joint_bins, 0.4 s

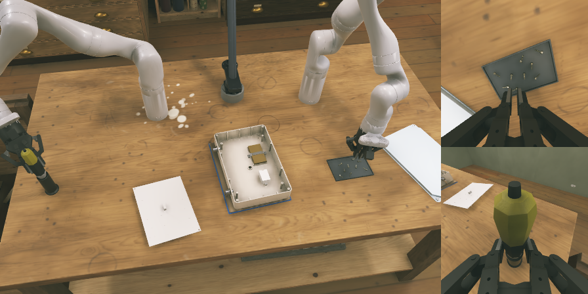R joints -70 52 17 85 -60 88 -34, 373 -725 147, 69 46 -56, 56 -83 0, 34. L joints 2 31 16 117 -12 35 40, 433 393 73, -3 1 -100, -32 -95 0, 9. Camera 1148 -213 1131, -61 8 -79, 14 99 0

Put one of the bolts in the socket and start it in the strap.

128 128 128 128 128 128 128 72 117 138 117 127 134 118 152 28
